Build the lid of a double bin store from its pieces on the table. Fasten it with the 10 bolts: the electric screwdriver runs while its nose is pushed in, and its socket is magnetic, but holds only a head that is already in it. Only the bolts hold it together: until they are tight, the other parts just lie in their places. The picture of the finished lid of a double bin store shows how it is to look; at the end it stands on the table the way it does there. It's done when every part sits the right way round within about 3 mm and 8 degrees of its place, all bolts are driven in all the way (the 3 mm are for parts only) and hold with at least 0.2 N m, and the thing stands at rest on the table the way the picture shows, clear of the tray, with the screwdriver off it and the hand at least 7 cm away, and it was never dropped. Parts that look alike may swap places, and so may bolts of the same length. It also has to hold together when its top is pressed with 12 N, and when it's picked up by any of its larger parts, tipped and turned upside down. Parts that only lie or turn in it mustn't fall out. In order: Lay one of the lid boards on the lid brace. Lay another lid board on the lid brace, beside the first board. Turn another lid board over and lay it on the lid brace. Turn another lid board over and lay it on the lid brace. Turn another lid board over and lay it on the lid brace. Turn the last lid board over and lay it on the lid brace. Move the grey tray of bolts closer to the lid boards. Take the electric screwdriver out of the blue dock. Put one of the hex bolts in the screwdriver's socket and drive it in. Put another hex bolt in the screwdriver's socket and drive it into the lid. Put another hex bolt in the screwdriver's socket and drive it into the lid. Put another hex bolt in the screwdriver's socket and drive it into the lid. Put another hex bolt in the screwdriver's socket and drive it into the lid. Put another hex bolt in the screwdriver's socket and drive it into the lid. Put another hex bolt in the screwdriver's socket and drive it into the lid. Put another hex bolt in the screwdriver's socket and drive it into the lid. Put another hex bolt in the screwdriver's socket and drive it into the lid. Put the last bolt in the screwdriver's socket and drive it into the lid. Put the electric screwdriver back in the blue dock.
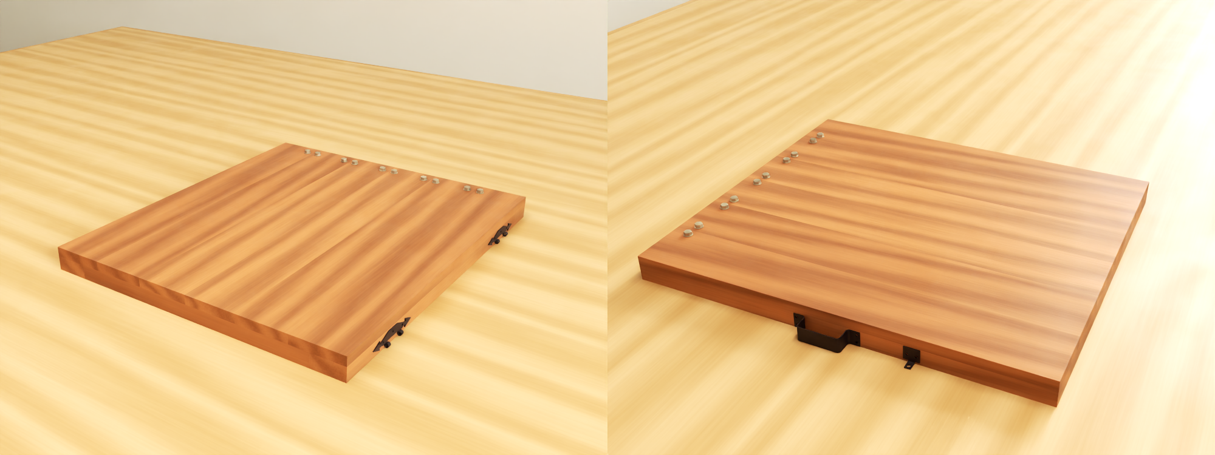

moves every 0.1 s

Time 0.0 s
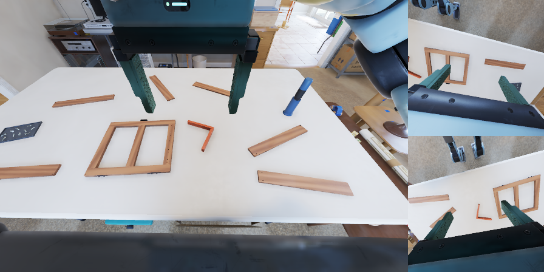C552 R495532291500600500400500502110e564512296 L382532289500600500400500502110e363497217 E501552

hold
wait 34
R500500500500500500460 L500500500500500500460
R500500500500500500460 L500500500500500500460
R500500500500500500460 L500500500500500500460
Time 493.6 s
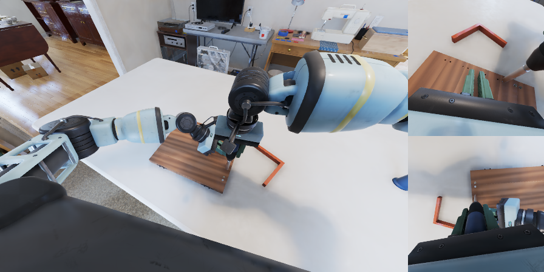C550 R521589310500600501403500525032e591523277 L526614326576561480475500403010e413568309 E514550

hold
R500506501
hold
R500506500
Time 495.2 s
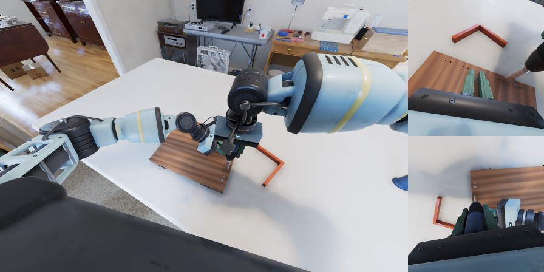C550 R521589310500600500403500525032e591524278 L526614326577561480475500403010e413568309 E514550

hold
hold
hold
R500506500
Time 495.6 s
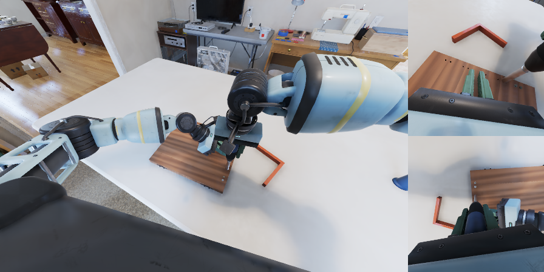C550 R521590310500600500403500525032e591524278 L526614326577561480475500403010e413568309 E514550

hold
hold
R500506500
hold
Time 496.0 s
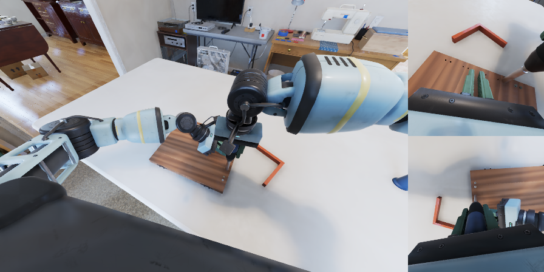C550 R521590310500600500403500525032e591524278 L526614326577561480475500403010e413568309 E514550

hold
hold
hold
hold
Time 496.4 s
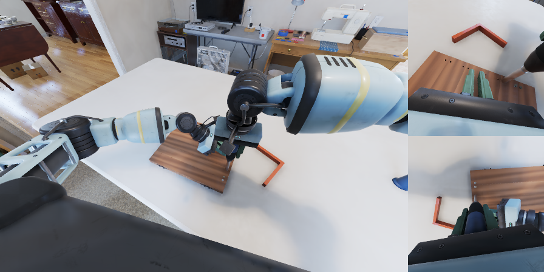C550 R521590310500600500403500525032e591524278 L526614326577561480475500403010e413568309 E514550

hold
hold
hold
hold
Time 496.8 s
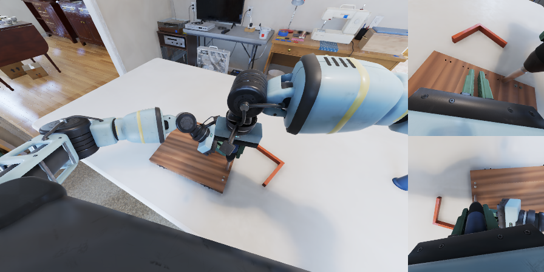C550 R521590310500600500403500525032e591524278 L526614326577561480475500403010e413568309 E514550

hold
hold
hold
hold
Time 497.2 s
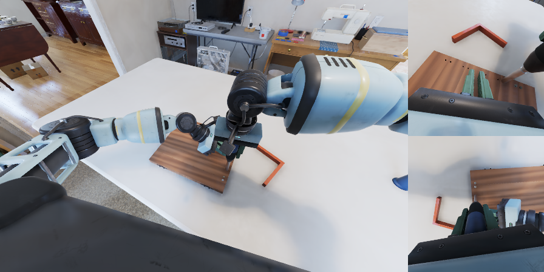C550 R521590310500600500403500525032e591524278 L526614326577561480475500403010e413568309 E514550

hold
hold
hold
hold
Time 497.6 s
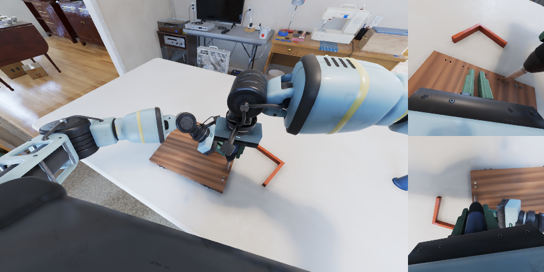C550 R521590310500600500403500524032e591524278 L526614326576561480475500403010e413568309 E514550

hold
hold
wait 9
R500501500
R500495500
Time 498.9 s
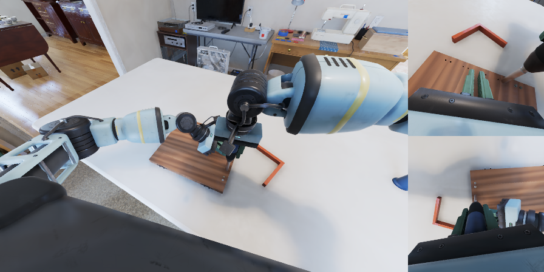C550 R521590310500600500403500525032e591524277 L526614326577561480475500403010e413568309 E514550

R500489499
R501483499
R501481500 L496500500
R500485500 L490495502
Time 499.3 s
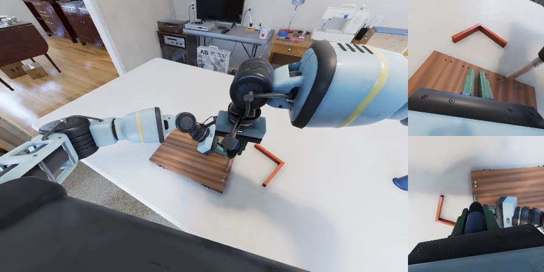C550 R522584309500600500403500525032e591521277 L525614326576561480475500403010e412568309 E514550

R500491500 L481489505503502500500
R500496500 L470484509508507500500
L463486513517514501500e476485495
L462491515527523501500
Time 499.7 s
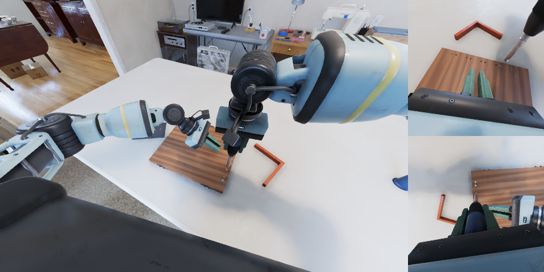C550 R522582309500600500403500525032e591520276 L513609330574565481464514408010e403564307 E514550

L464496515532529502500
L468501514533532503500
L471502513533534503500
L472502512531535503500e493491499
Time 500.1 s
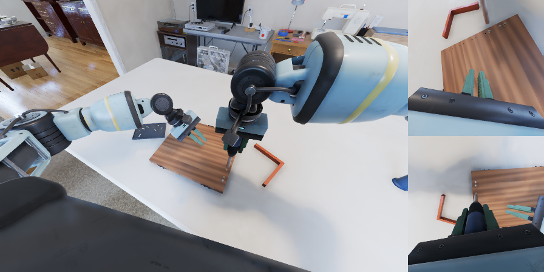C550 R522582309500600500403500525032e591520276 L499608336563576484428549450010e398561306 E514550

L473501512530536503500
L475501512529538504500
L476501511527539505500
L476501510525539505500e498491501
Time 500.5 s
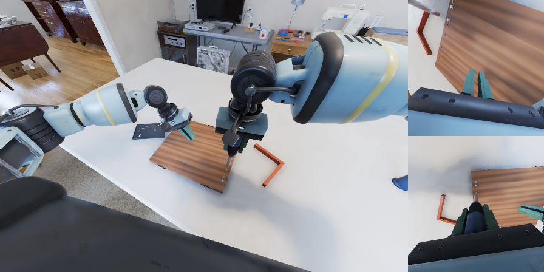C550 R522582309500600500403500525032e591520276 L487609342550586487417552520010e396558306 E514550

L475501510523540505500
L475501510522541505500
L474501510521542506500
L474500511519543507500e497491501
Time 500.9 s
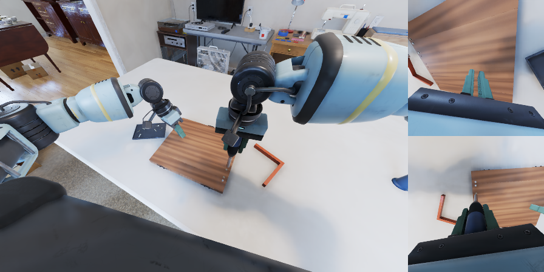C550 R522582309500600500403500525032e591520276 L476609346536593491446529579010e394555305 E514550

L474500511517543507500
L473500511515544507500
L473499512513545507500
L472500513512545508500e499492500
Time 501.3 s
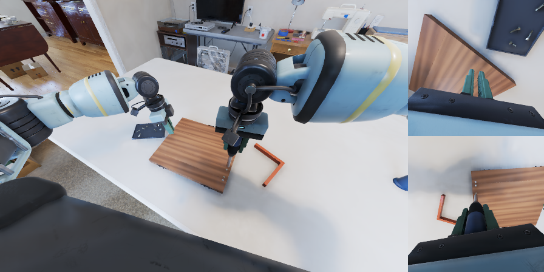C550 R522581309500600500403500525032e591520276 L464608351521598494507504600010e393551305 E514550

L470501513511545509500
L469501513508545509500
L467502513506542509500
L468501514504536507500
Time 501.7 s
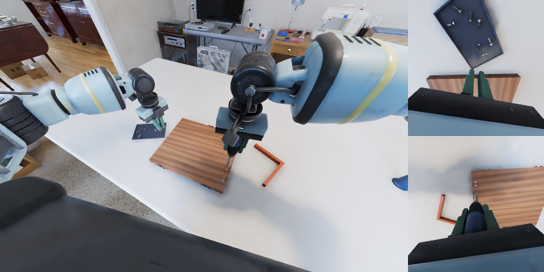C550 R522582309500600500403500525032e591520276 L451609357505600499568497574010e392549305 E514550

L474504512503526506500e496495498
L486509506501513503500
L495510501
hold
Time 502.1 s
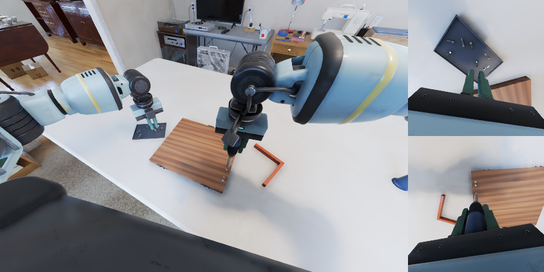C550 R522582309500600500403500525032e591520276 L443613360500600500584500555010e391549304 E514550

L500501500
hold
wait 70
L500501500
R501492500 L499505501500499500500
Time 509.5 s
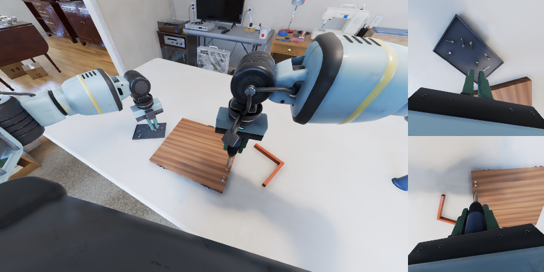C550 R522582309500600500403500525032e591520276 L443613360500600500583500555010e391549304 E514550

R504483502 L498511503500498500500
R511478507502500507500 L498514503500497500500
R519479511504500515500 L499514503501497500500
R524483513505500520500 L501511501
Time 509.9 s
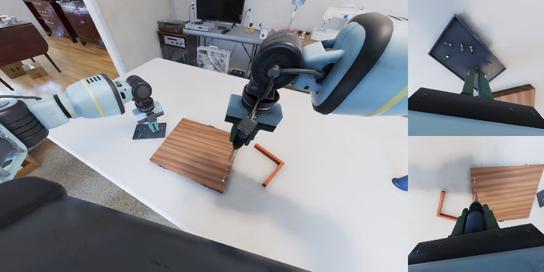C550 R526574312489599503404488525032e600520272 L443619362500600500581500558010e392552305 E514550

R522485515505500523500 L501508500
R519486514505500521500 L499505501
R518487514505500518500 L499502501500500500490
R515490510503500513500
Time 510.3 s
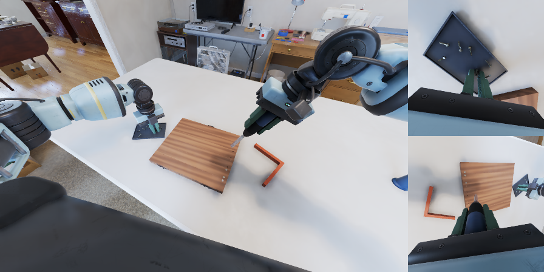C550 R535568318459590511412457522032e615529262 L443621362500600501581500559005e392553305 E514550

R513493508502501508500
R507495505501501504500
hold
hold
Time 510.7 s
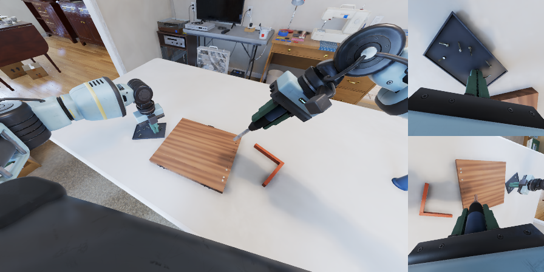C550 R539566321452587513416450522032e618531259 L443621362500600501581500559001e392553305 E514550

R500500499
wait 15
L500499499
L501492499
L505483499499497499500
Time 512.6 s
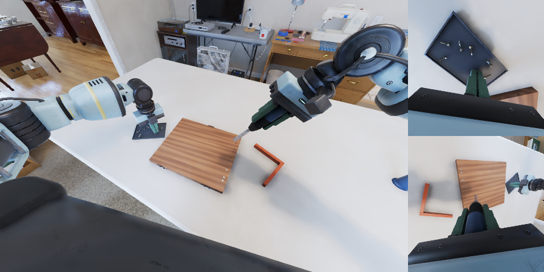C550 R539566320452587513416450522032e618531259 L443619362500600501581500559001e392552304 E514550

L518480492498484496500
L531482485497469494500e501495502
Re501497499 L536487482495459492500
L538491482492454490500
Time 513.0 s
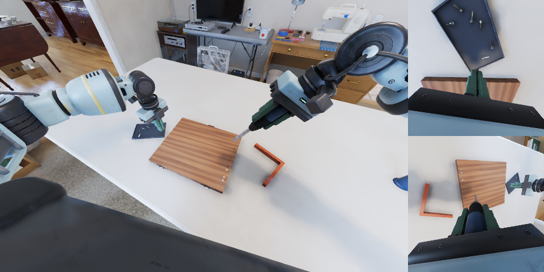C550 R539565320452587512416450522032e618530258 L454611356509600498550497586001e392549305 E514550

L536493484490453490500e505503501
L533495485488453491500
L532495486486453492500
L530495486484454492500
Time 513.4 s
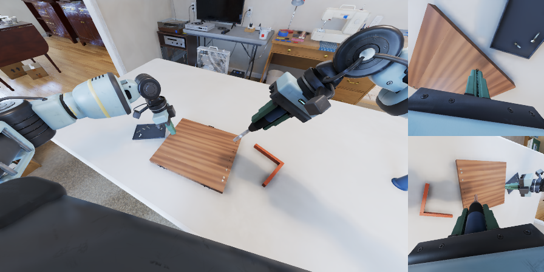C550 R539567320452587512416451522032e618530258 L469610350525596493482512598001e394553306 E514550

L530493487482454493500e502503501
L530495486481455493500
L530495486479456494500
L529493486477457494500
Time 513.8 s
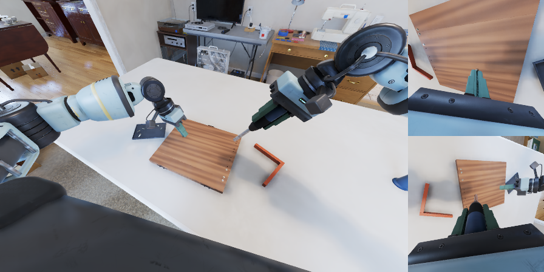C550 R539566320452587513416450522032e618529258 L483606343541590489428540557001e396555306 E514550

L529493487475458494500e503503501
L530493487473459495500
L530493486471460495500
L529493486470461496500
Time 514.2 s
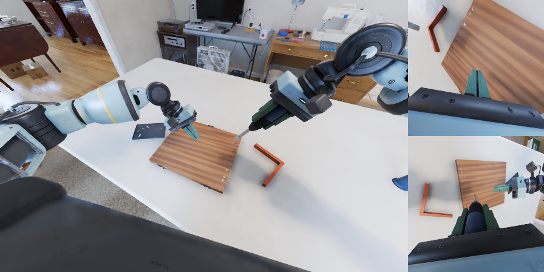C550 R539566320452587513416450522032e618529258 L496603337556581484417555486001e398557307 E514550

L529493486468462497500e506504502
L531493485467464497500
L533492483466465497500
L534491481465467497500
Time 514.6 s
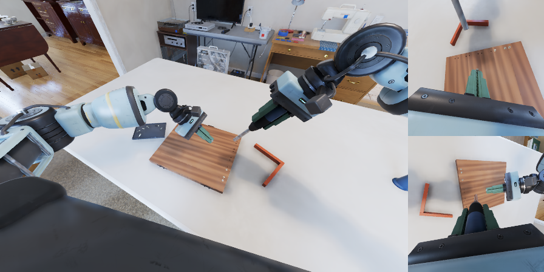C550 R539566320452587513416450522032e618529258 L509600331569570482446533423001e401559308 E514550

L534491482468473498500e513502505
L532491485474479499500
L524489490485488499500
L513489495
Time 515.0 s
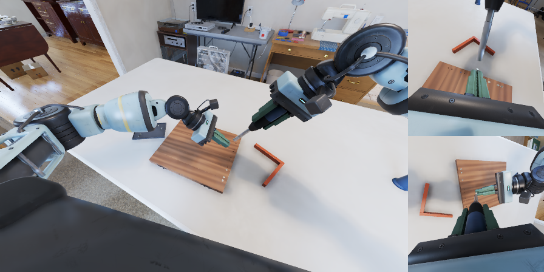C550 R539566320452587513416450522032e618529258 L523596324577561480474500403001e407560310 E514550

L505492499
L501497500500500500500
hold
hold
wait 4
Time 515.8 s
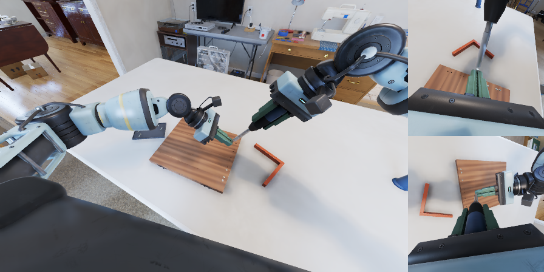C550 R539566320452587513416450522032e618529258 L524594324577561480474500403001e408559311 E514550

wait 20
R500500500
R500502500
R499503499
R499503499
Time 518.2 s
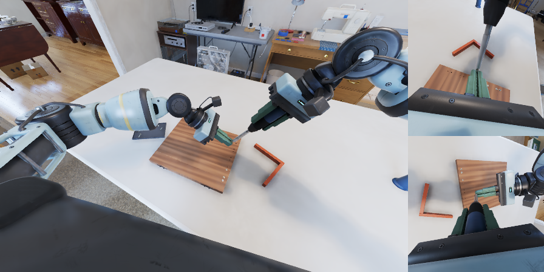C550 R539567320452587513416450522032e618530258 L524594324577561480474500403001e408559311 E514550

R498502500
R498501501
R498501501
R499501501
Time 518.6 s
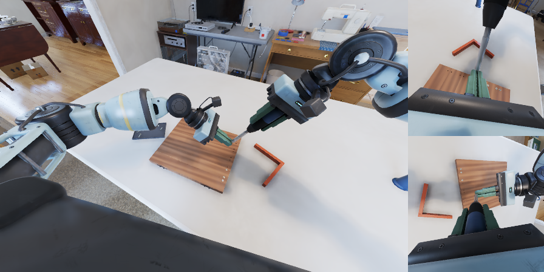C550 R538568320452587513416451522032e618530259 L524594324577561480475500403001e408559311 E514550

R500501501
R501502500
R501502499
R499502498
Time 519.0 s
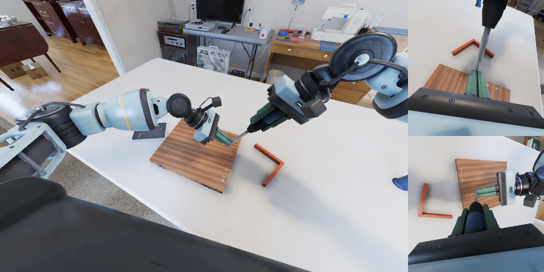C550 R538568320452587513416450522032e618531259 L524594324576561480474500403001e408559311 E514550

R498501498500499500500
R497502499
R496503501
R496504501
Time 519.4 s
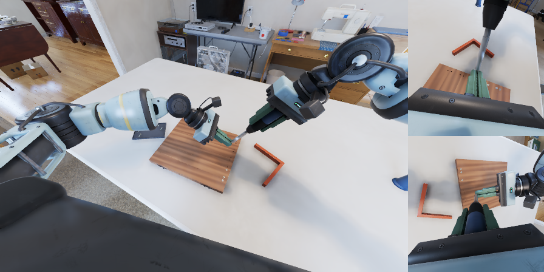C550 R538569320452587513416450522032e618531259 L523595324576561480475500403001e408559311 E514550

R496505501
hold
R498503500
hold
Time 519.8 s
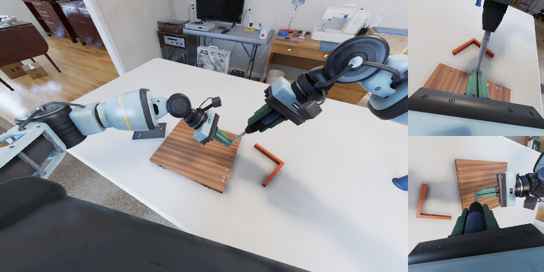C550 R537569321452587512416450521032e617531259 L523595324576562480475500403001e408559311 E514550

hold
hold
R499501500
R500499499
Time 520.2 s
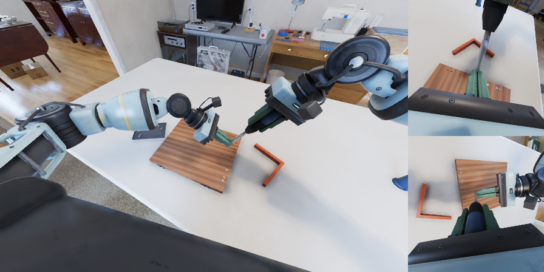C550 R537569320452587512416450521032e618531259 L523595324576561480475500403001e408559311 E514550

R501498499
R501498499
R501498500
hold
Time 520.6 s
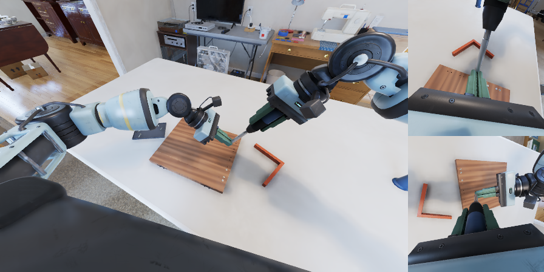C550 R538568320452587513416450521032e618531259 L524594324577561480474500403001e408559311 E514550

hold
hold
hold
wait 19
L500500500500500500514
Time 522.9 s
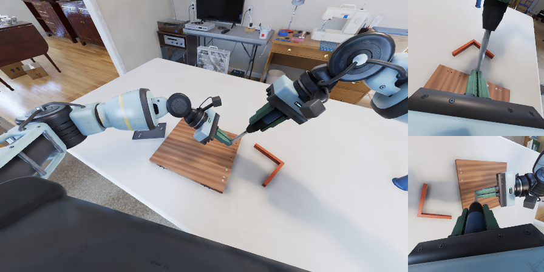C550 R538568320452587512416450521032e618531259 L524594324577561480474500403003e408559311 E514550

L500500500500500500508
hold
hold
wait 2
L498499500
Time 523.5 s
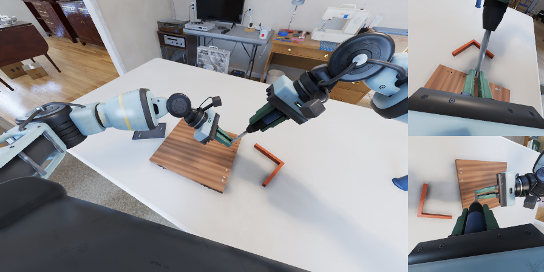C550 R538568320452587512416450522032e618531259 L524594324577561480474500403009e408559311 E514550

L492493502
L486488503
L486489504
R499500499 L489494505
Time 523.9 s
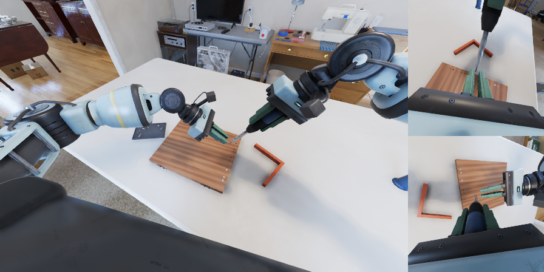C550 R538568320452587512416450521032e618531259 L519590325577561480475500403009e404557310 E514550

R497501497499500497500 L495505507
R492504495498500493500 L501517509
R486509495497500487500 L506529511
R482515494496500481500 L510535510
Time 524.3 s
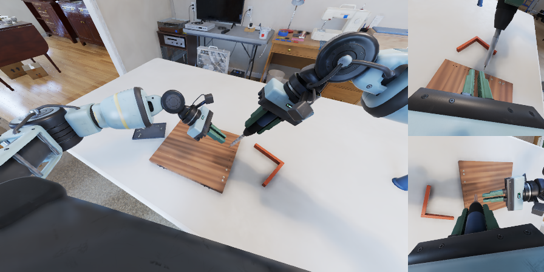C550 R534571319462592510411460523032e613528263 L519597329577561480474500403009e406561309 E514550

R481517493495500478500 L516533505e518512503
R482516493495500478500 L519525501501499501500
R484515493496500481500 L516515499
R487514494497500486500 L511508498
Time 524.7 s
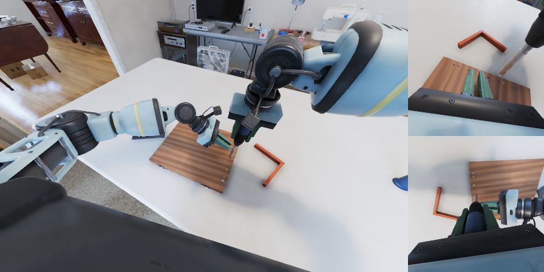C550 R526578316493600502403492525032e596521274 L526608330576561480475500403009e414565310 E514550

R491513496498500492500 L505503499500500500500
R496510498
R499505499
hold
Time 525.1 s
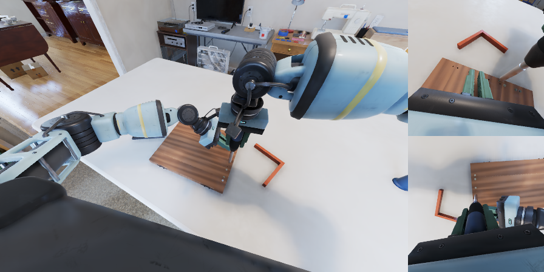C550 R524583314500600501403500525032e591522277 L528609330576561480475500403009e415566310 E514550

hold
hold
hold
hold
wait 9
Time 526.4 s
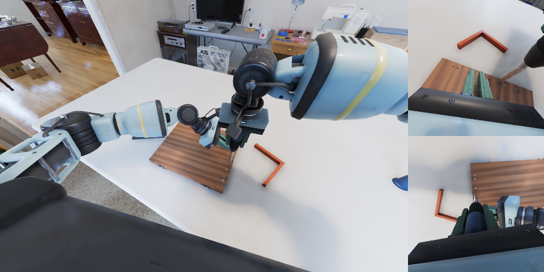C550 R524583314500600501403500525032e591522277 L527609330576561480475500403009e415566310 E514550

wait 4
R499500498
R497503495
R497505494
R499506496
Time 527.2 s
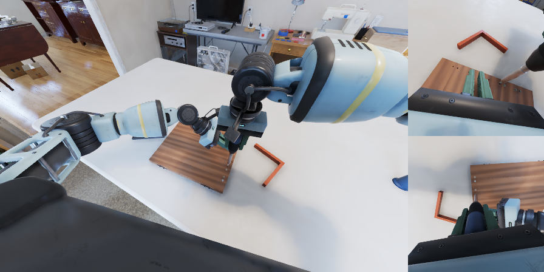C550 R523584313500600501403500525032e591523277 L528609330576561480475500403009e415566310 E514550

R500505498
R500503500
R499501500
R498500500
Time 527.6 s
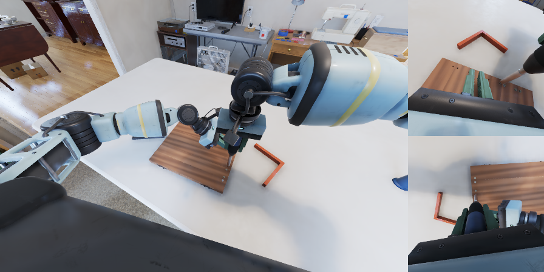C550 R523586312500600501403500525032e591523277 L527609330576561480475500403009e415566310 E514550

hold
R501500500
hold
R500500501
